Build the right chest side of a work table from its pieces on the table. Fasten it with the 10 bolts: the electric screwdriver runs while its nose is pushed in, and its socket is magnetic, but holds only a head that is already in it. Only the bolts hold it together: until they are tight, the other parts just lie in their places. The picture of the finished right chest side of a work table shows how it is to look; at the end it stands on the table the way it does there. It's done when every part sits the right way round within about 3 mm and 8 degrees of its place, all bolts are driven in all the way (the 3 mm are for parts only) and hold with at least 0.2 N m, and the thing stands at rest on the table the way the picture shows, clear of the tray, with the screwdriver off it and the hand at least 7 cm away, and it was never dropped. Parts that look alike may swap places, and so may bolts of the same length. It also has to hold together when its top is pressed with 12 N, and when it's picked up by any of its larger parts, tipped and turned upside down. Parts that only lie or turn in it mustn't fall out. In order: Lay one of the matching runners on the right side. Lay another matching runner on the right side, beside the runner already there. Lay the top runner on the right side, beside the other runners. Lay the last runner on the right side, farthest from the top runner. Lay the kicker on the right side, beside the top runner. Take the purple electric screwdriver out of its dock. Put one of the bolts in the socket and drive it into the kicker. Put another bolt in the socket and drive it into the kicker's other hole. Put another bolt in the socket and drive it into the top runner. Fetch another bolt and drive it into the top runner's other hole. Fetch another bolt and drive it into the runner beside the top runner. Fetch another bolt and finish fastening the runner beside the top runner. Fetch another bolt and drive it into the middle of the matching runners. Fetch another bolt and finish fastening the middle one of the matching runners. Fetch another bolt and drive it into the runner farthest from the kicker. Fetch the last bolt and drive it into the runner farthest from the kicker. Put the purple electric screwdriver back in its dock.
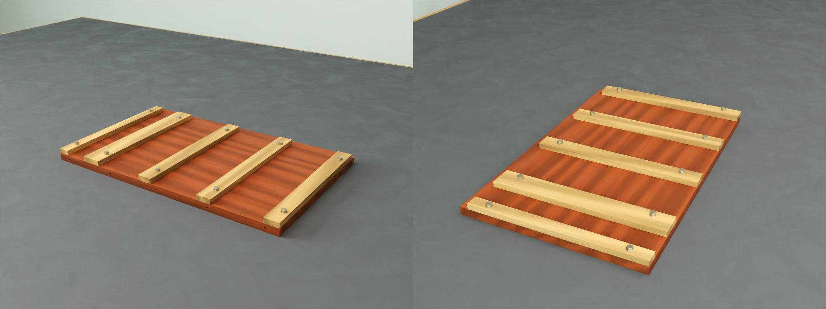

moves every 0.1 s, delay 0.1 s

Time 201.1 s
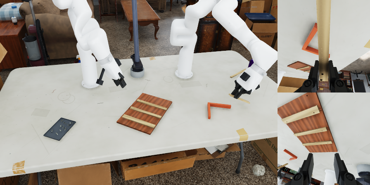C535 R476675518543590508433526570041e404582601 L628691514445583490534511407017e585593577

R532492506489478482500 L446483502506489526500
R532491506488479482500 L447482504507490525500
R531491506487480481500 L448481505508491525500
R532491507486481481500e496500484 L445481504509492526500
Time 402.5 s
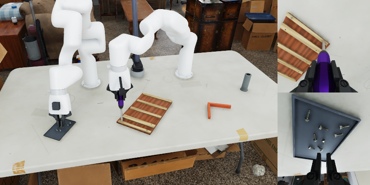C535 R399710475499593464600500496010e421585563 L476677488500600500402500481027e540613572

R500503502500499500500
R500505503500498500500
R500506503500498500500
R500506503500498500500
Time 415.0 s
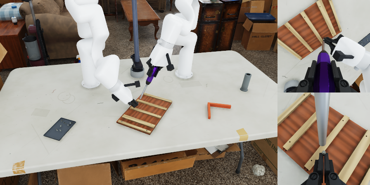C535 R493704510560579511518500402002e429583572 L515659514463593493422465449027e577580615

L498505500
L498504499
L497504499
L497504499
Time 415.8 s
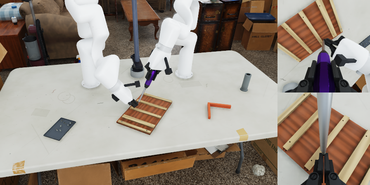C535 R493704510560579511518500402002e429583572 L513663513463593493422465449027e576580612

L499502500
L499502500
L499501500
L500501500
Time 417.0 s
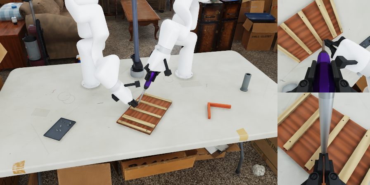C535 R493704510560579511518500402002e429583572 L513665513463593493422465449027e575580612

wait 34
L500500500500501500500
L499500500497507500500
L498501500494514499500
L499501500493518499500
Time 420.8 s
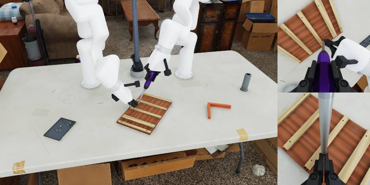C535 R493704510560579511518500402002e429583572 L513665513463593493418464456027e575580611

L499501500493518499500
L500500500493518499500
L500500500492518499500
L500500500493518499500
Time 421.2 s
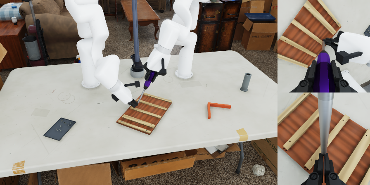C535 R493704510560579511518500402002e429583572 L513665513463593493409462484027e575580611

L500500500493518499500
L500500500493518499500
L500500500493516499500
L500499500496510499500
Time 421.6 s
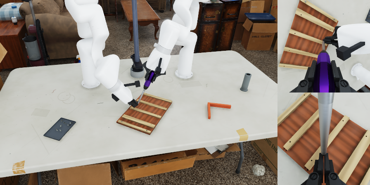C535 R493704510560579511518500402002e429583572 L513665513462592493408463509027e575580611

hold
hold
L500499500500500500500
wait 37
R500501500500500500514
R500501500500500500504
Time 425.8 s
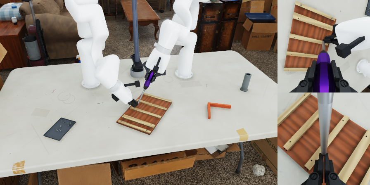C535 R493704510560579511518500402002e429583572 L513665513462592493409464519027e575580611

hold
hold
hold
hold
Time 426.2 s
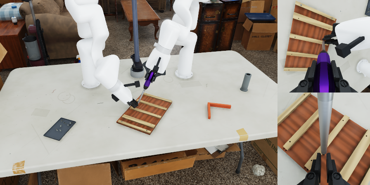C535 R493705510560579511518500402010e429583572 L513665513463592493409464519027e575580611

R499498500
R496494499
R490489498502503501500 L499498499
R480485496508512503500 L496494497501498498500
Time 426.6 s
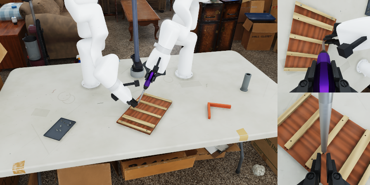C535 R491702509560579511516501401010e428582574 L512665513462592493409464519027e575580611

R473484494513521505500 L489491494502496496500
R468488491518529507500 L473494488504492491500
R468492491521534507500 L460500483506488487500
R465496490522537507500 L452505482507485485500
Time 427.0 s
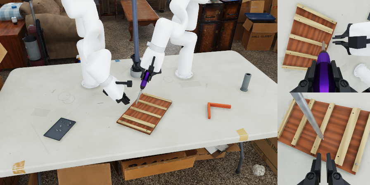C535 R478697506556582507474525407010e422580580 L502663508475597496403476506027e570583601

R467498490521537506500 L454507481505484485500
R466501490520537506500 L462509484503487487500
R465503491520538506500 L470508487502490489500
R466503491520538505500 L481506491501493493500
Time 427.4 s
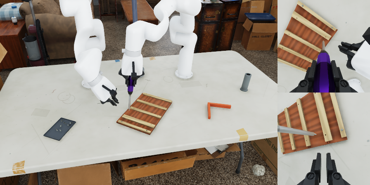C535 R463697502552586502428545447010e419580583 L486667502496600499401496485027e555594585

R466504490519538505500 L488506495500496496500
R466505490518539504500 L494505497500498499500
R466505490517539504500 L497503500
R465504490517540503500
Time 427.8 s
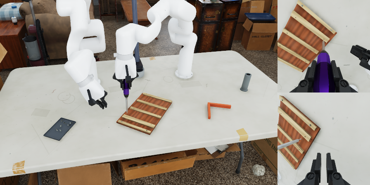C535 R450698499548588498412548500010e418580582 L482669500500600499402500481027e551597582

R466503490517540502500
R465503490516541502500
R468503491515539501500
R468504491515540501500
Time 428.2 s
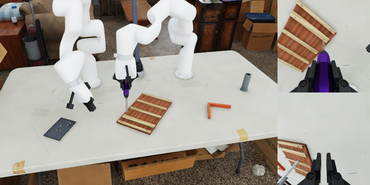C535 R433700494542591493434536566010e417580581 L482669500499600499402499481027e551597582

R467505490514541500500
R467505490513540500500
R465506489513541499500
R466507489513542498500
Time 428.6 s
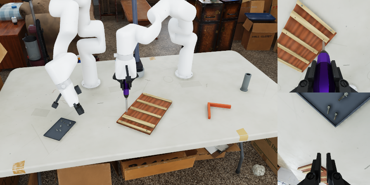C535 R419702490536592488487518597010e416581577 L482669500499600499402499481027e551597582

R467508491512541498500
R472508493509535498500
R477509493507529498500
R484511495505521499500
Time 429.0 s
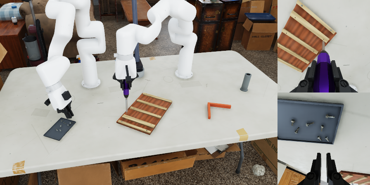C535 R406706486532593483540503592010e416582571 L482669500499600499402499481027e551597582

R489511497503514499500
R495509498502507500500
R498507500501503500500
R501504500
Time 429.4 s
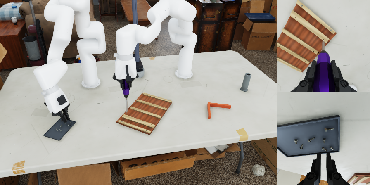C535 R403710485530594482552499585010e416583568 L482669500499600499402499481027e551597582

hold
hold
hold
hold
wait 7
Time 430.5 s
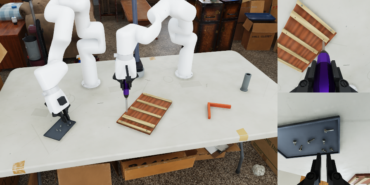C535 R403710486530594482552499585010e416584567 L482669500499600499402499481027e551597582

hold
hold
hold
hold
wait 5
